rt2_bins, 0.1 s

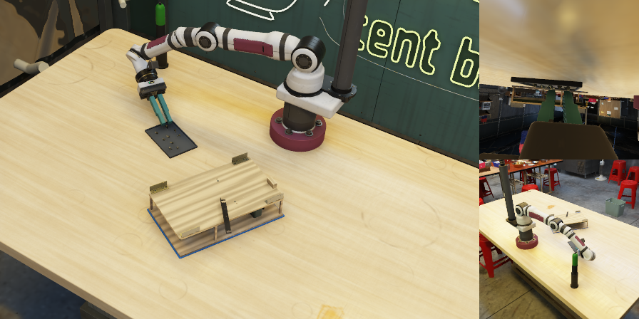R 202 -349 25, 46 78 -42, -86 51 0, 11. Camera 1498 624 1301, -66 -36 -66, -52 85 5

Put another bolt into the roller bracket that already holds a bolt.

0 128 128 128 128 128 128 220
